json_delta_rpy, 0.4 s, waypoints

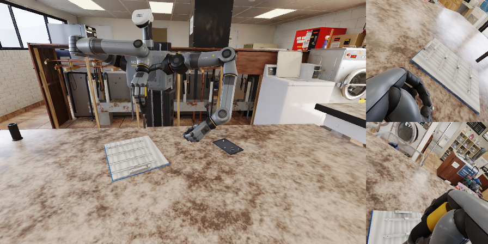R 443 149 1026, 4 2 -100, 99 13 5, 27, tips 17 27 123, 26 70 125, 6 70 124, -14 42 56. L 361 339 840, -36 -81 -47, -90 17 39, 0, tips 17 -39 107, 24 -51 109, 6 -44 70, -13 -41 62. Base. Camera 1150 526 1245, -90 -23 -38, -26 97 2

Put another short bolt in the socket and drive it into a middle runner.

{"right": {"position": {"x": -25.4, "y": 61.7, "z": 16.7}, "rotation": {"roll": 0.7, "pitch": -0.2, "yaw": 2.7}, "grip": 0.12, "thumb": {"thumb_x": 4.8, "thumb_y": 34.0, "thumb_z": -14.0}, "index": {"index_x": 0.0, "index_y": -16.7, "index_z": -4.9}, "middle": {"middle_x": -1.0, "middle_y": -17.2, "middle_z": -6.4}, "ring": {"ring_x": 0.1, "ring_y": 0.0, "ring_z": -0.1}}, "left": {"position": {"x": 33.2, "y": -88.2, "z": 15.0}, "rotation": {"roll": -18.0, "pitch": 12.3, "yaw": -6.8}, "thumb": {"thumb_x": 0.3, "thumb_y": -0.6, "thumb_z": -0.6}, "index": {"index_x": 0.1, "index_y": 2.0, "index_z": -1.3}, "middle": {"middle_x": 0.0, "middle_y": 0.0, "middle_z": -0.1}, "ring": {"ring_x": 0.1, "ring_y": -0.2, "ring_z": 0.7}}}
